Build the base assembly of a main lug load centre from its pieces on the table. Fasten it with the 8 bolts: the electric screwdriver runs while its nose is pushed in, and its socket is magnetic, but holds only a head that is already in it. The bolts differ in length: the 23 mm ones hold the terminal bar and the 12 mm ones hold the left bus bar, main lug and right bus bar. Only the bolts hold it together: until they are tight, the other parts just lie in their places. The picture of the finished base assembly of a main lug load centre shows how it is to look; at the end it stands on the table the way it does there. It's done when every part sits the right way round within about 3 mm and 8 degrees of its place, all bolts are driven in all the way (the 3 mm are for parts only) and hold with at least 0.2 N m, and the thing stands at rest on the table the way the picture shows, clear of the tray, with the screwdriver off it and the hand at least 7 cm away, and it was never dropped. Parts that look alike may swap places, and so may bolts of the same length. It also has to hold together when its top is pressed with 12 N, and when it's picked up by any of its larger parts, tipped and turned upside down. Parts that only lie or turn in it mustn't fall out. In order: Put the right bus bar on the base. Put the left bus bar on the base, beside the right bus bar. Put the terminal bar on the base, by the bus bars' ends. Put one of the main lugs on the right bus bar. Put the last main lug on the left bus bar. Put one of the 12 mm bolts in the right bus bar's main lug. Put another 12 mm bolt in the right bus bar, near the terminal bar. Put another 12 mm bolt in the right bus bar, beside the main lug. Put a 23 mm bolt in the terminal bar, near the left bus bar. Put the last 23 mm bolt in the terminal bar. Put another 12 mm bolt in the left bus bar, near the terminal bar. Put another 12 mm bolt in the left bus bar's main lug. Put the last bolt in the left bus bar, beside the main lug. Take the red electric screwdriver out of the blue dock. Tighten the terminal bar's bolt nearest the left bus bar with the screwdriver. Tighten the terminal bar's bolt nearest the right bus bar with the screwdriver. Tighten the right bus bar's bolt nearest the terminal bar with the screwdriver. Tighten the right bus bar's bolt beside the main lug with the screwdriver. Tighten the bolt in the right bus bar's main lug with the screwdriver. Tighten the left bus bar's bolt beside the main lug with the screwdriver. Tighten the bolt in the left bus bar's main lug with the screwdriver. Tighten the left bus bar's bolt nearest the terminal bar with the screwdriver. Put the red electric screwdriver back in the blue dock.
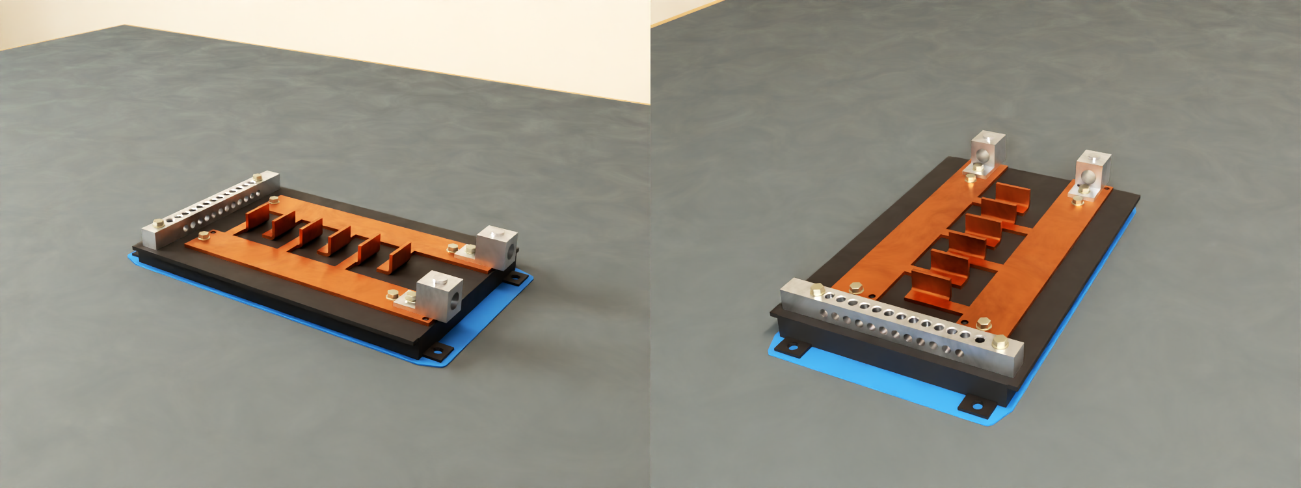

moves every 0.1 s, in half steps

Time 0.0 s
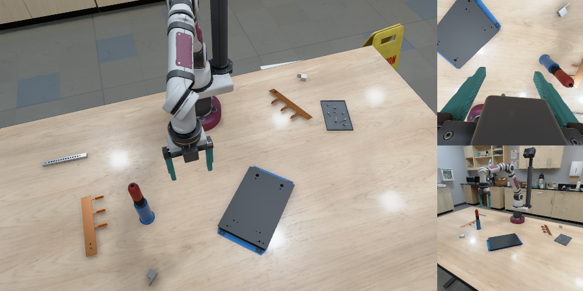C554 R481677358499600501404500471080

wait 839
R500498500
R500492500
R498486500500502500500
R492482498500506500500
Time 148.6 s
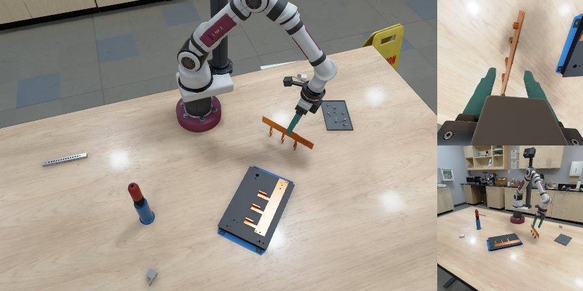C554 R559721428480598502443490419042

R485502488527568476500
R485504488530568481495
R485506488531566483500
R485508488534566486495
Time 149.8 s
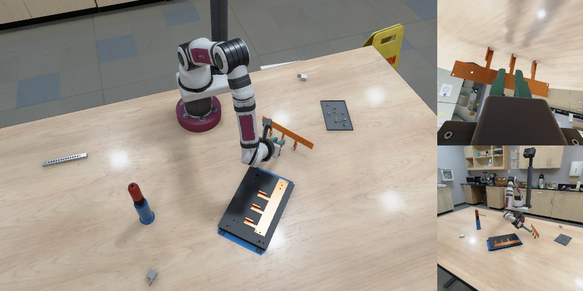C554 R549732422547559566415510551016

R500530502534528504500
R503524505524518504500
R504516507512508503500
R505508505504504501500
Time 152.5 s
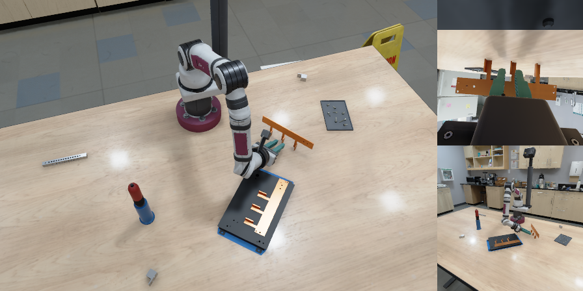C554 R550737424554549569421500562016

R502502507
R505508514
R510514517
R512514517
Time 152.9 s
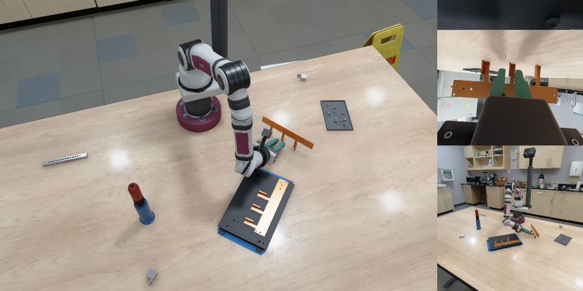C554 R551738426554549569421499562016

R512512517
R509510515
R506508510
R503504505
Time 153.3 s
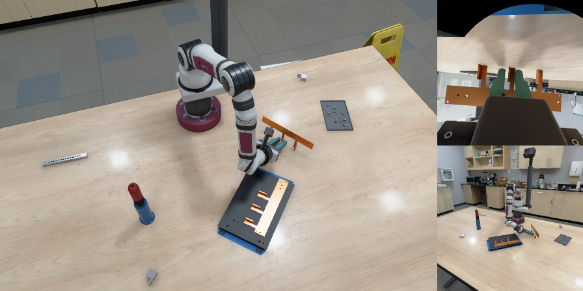C554 R553740429554549569421500562016

hold
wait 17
R500500500500500500484
hold
hold
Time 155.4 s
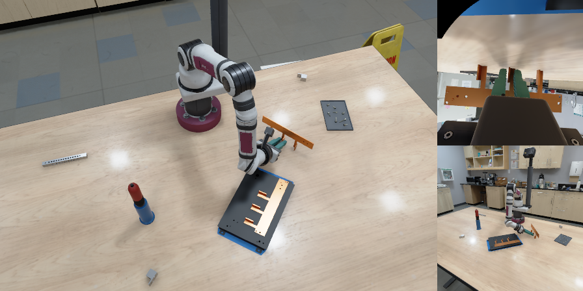C554 R553741430554549569421500562005

hold
hold
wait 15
R502492500
R502484499498500500500
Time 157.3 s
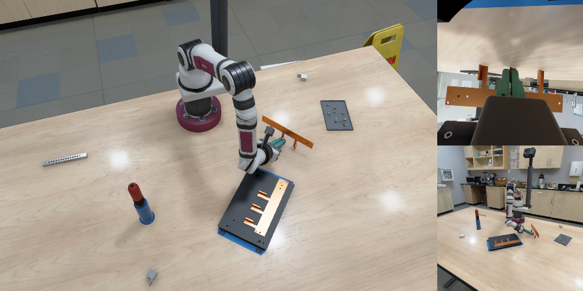C554 R554740430554550568421500562002

R502472492491498494500
R502462482483496487500
R500456469470492480500
R497454454457488473500
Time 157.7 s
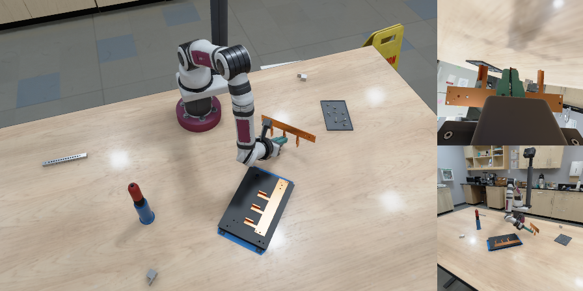C554 R554732424557555561420520557002

R494456441444482469500
R490462432434478469500
R488470427431476472500
R484476424428474476500
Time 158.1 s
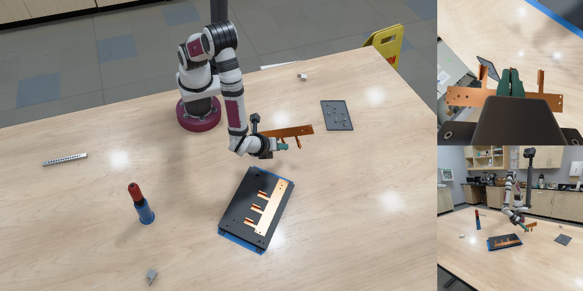C554 R552725411561566543421555529002

R478482424426470481500
R472488425427468488500
R466494423427466494500
R462498422428466500500
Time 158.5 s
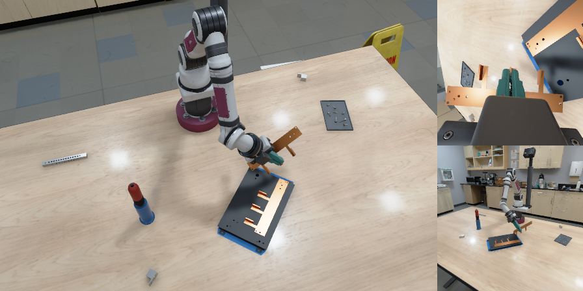C554 R545722392561578516429563469002

R459502424428462507500
R455506425431460513500
R453510426434460518500
R449518432439462522500
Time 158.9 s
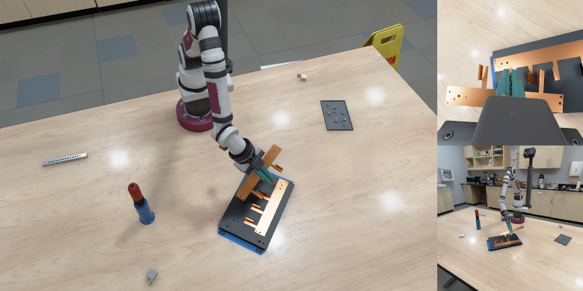C554 R535723376552585491441528424002

R457528442451468523500
R466534454462476519500
R478532472476484515500
R486528488487490509500
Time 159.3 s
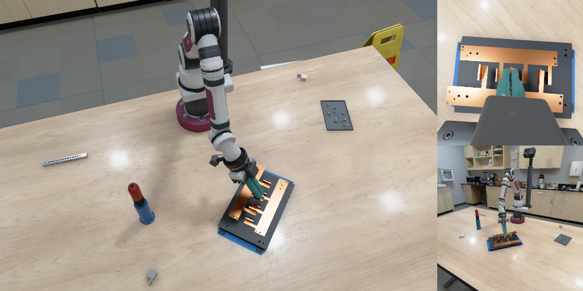C554 R529729368544587478453502412002

R495520497495496505500
R498514500
hold
hold
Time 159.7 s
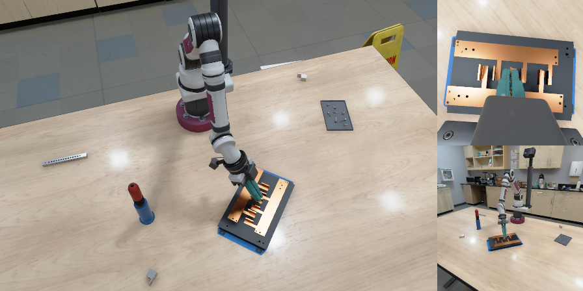C554 R529732368543587478454500411002

hold
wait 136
R501502502
R503504503
R505504503
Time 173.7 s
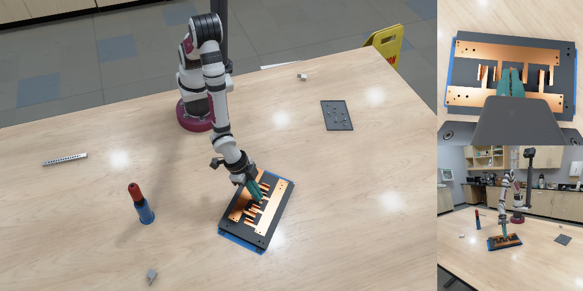C554 R529732368543587478454500411002

R505504505
hold
hold
hold
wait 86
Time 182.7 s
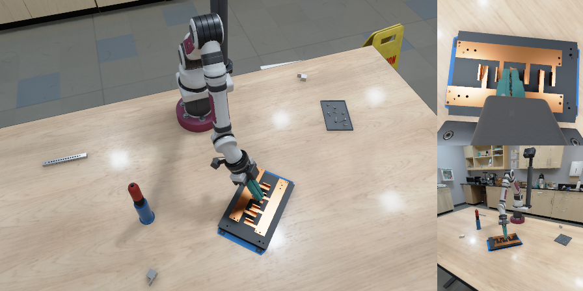C554 R530733368543587478454500411002

R500502500
R498504500
R498506500
R500506500
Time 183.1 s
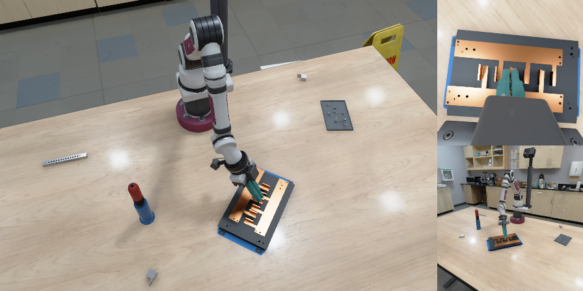C554 R530734368543587478454500411002

R500506498
hold
R502500499
hold
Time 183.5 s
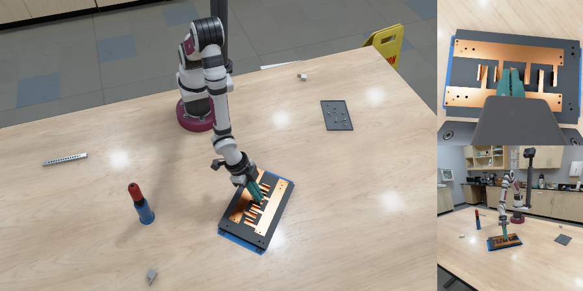C554 R530735368543588478454500411002

R502500500500500500500
R501500502
hold
R500500502
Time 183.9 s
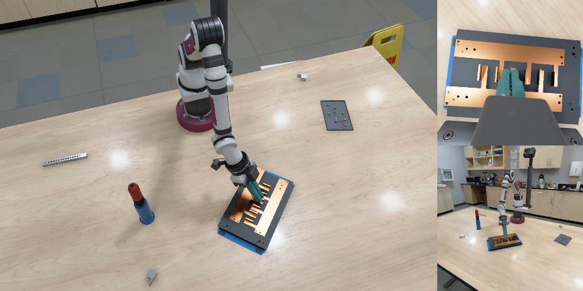C554 R530735369543587478454501411002

R498500501
R496500499
R499500498
R499500496
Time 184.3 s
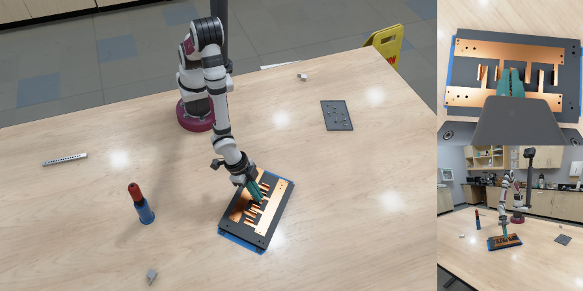C554 R530735369543588478454501411002

R501500494
hold
R502500499
R500502502
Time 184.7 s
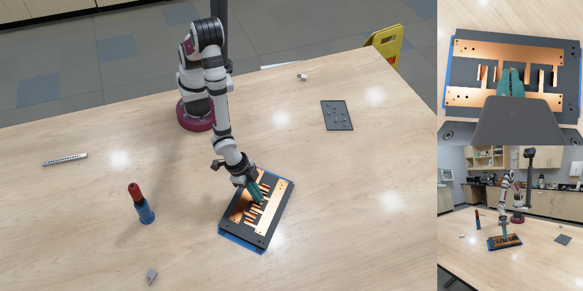C554 R530735368543587478454500411002

R500504502
R502506500
R502506500
R502504500
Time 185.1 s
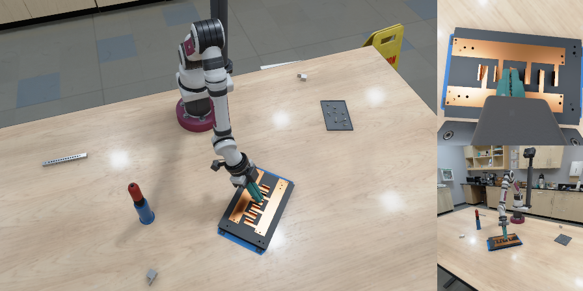C554 R530736368543587478454500411002

R502506500
hold
R500500500
hold
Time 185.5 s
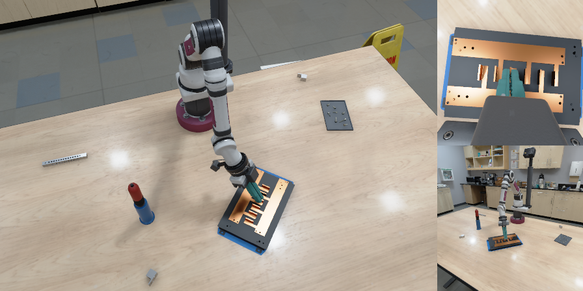C554 R530736368543587478454500411002

R502500500
hold
hold
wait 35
R502500500500500500514
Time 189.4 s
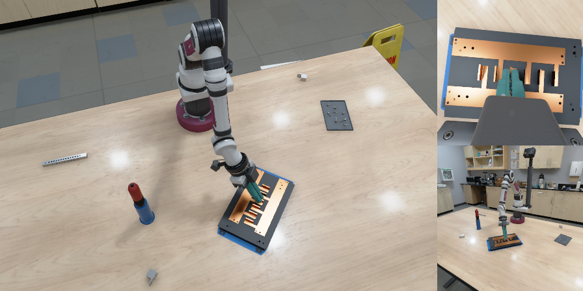C554 R530736368543587478454500411002

R502500500500500500509
hold
hold
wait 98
R498496501
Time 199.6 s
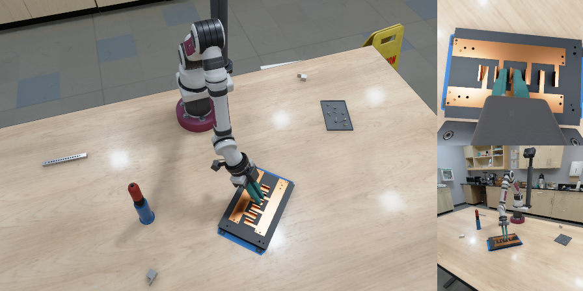C554 R530736368543587478454500411011

R493488502
R486482505500502500500
R478478505502506500500
R461472500504512501500
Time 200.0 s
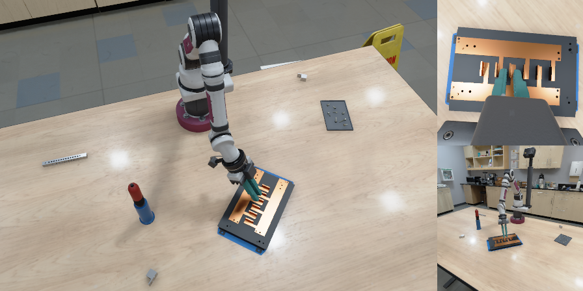C554 R527732369543588477452500412011

R444468494506520501500
R426474490508528502500
R411480484509534504500
R401486485511538505500
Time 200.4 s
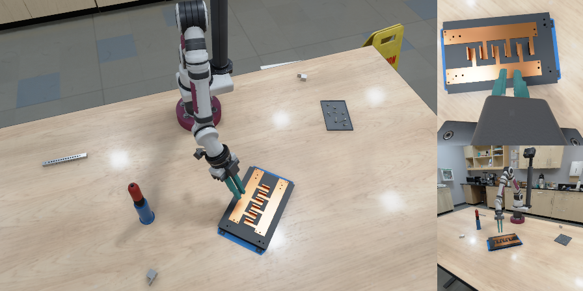C554 R512726367537589474436504423011

R396490486511542505504
R394494488511544505500
R393496492511544505500
R392496493511544505500
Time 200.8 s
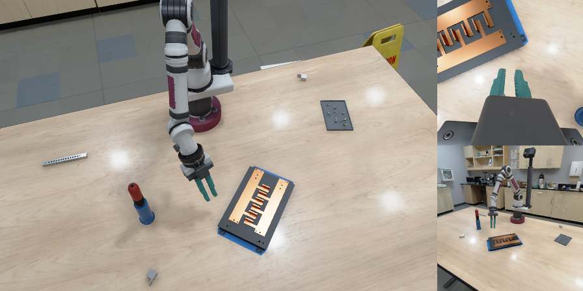C554 R489724365527592472416508447015

R394496494511544505500
R396496496512544503500
R398496503512546503500
R397496507512546503500
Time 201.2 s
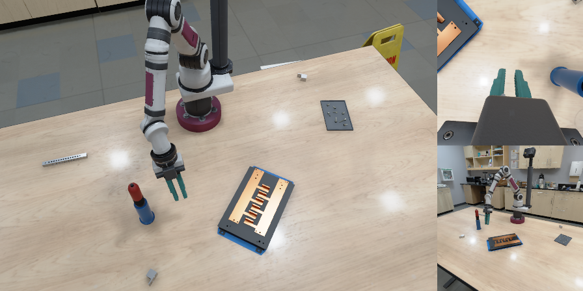C554 R467723364517595472403511477015

R392498510512544503504
R393500514512544503500
R396500519510544502500
R400500522510544501500
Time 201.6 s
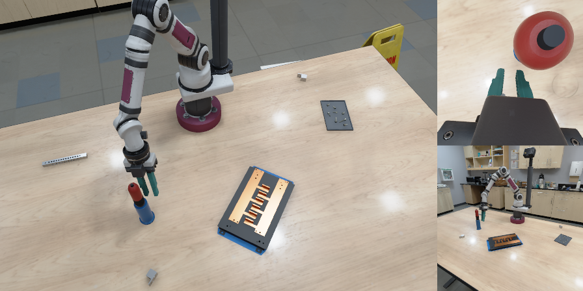C554 R444722367508597476401511510019

R400502522512544501500
R401504526512542501500
R401508533510542501500
R401508539510542501500
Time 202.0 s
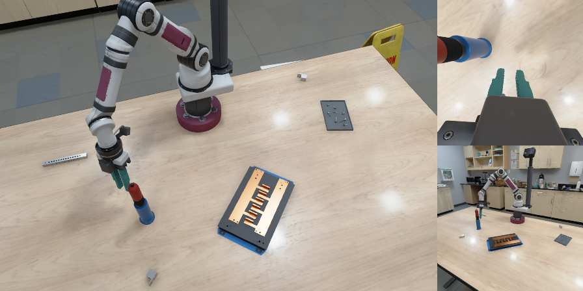C554 R423723373503598481409511541019

R402508543510540501504
R402508543510540501500
R402508545510540501500
R405508548508540500500
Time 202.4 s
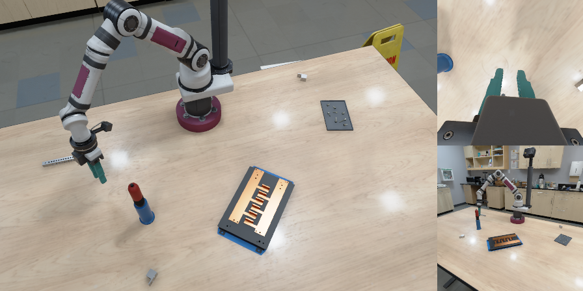C554 R405724382500599487423509563023

R411510550508538500500
R416510553508538500500
R420512556509536498500
R421512560509536498500
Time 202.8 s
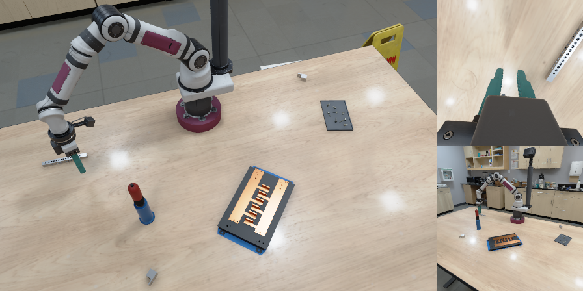C554 R384727395500600493447505584023

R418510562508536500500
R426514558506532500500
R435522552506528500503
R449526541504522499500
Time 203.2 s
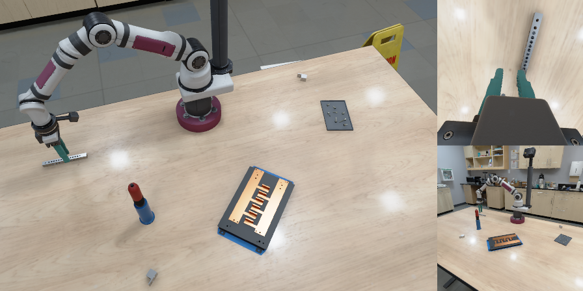C554 R370729406500600498466502594023

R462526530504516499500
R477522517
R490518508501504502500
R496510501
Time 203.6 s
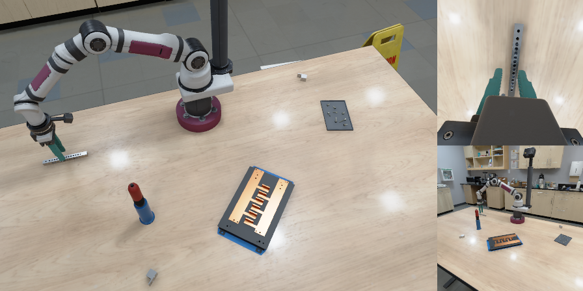C554 R363734411501600500476500597026

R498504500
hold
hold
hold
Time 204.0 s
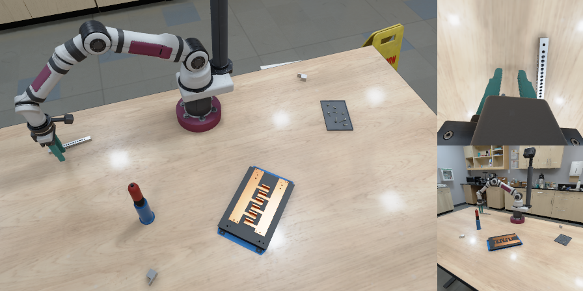C554 R363735411500600500476500597026

hold
hold
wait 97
R498496508500498500500
R497492520500496500500
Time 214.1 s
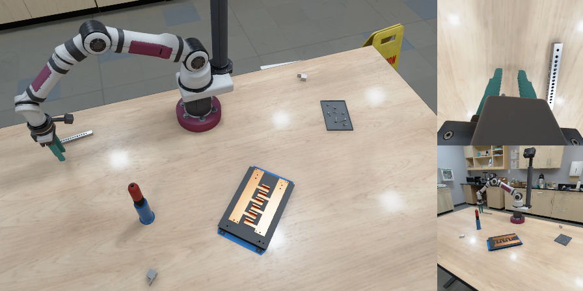C554 R363734412500600500475500597026

R495486538500492500500
R495482554500490498500
R496486567500488498500
R496492573500486500500
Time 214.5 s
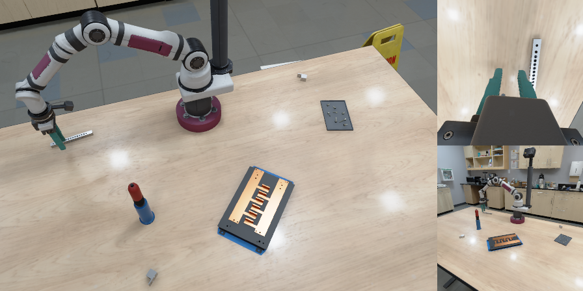C554 R362731423501600500468501595026

R498500564502486500500
R502508550502490499500
R500512531502494499500
R500514516
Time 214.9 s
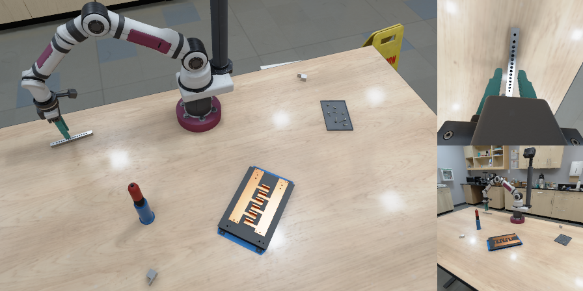C554 R361732434501600500461500592026

R499510506
hold
R500500500
hold
hold
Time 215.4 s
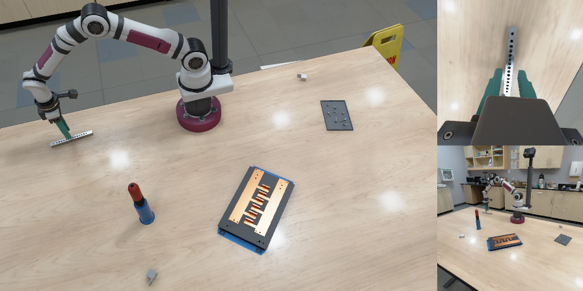C554 R361734434501600501461500592026

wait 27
R502504500
R502510500
R504520501500500502500
R504528501
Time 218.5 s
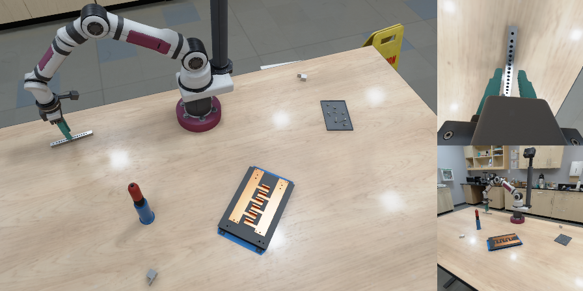C554 R362736435501600501461500592026

R502530500
R500528500
R500520500
R500512500
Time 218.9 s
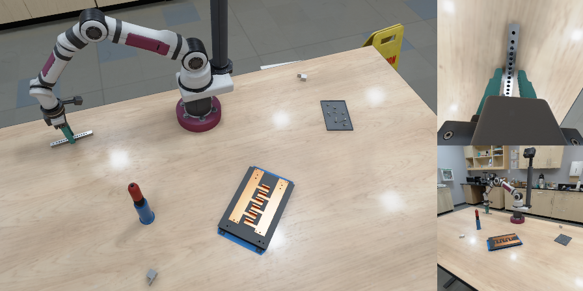C554 R362742435501600501461500592026

R500506500
hold
hold
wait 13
R500500500500500500474
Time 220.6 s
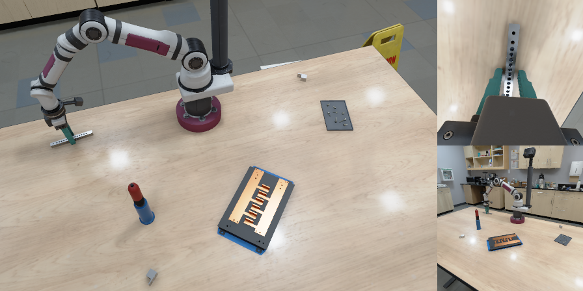C554 R362743435500600501461500592026

hold
hold
hold
hold
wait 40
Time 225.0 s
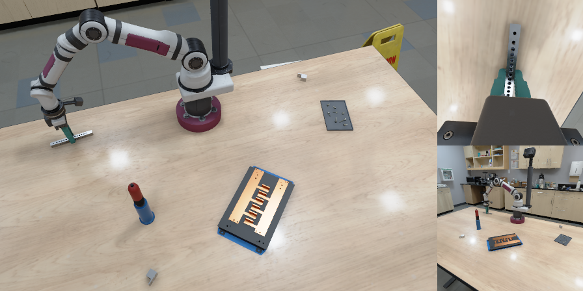C554 R362743435501600501461500592014

R500496500
R500490500
R500482494500498500500
R496476483500494500500
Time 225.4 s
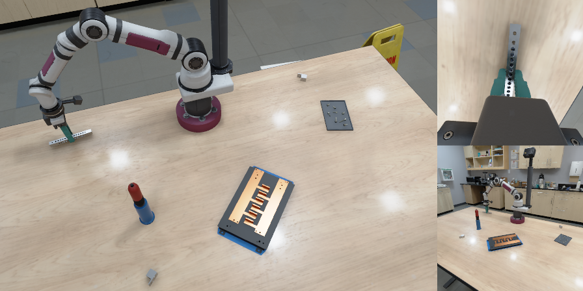C554 R362741434500600500461500592014

R494474466500488500500
R497474448498484500500
R499476430498478500500
R504478412500472500500
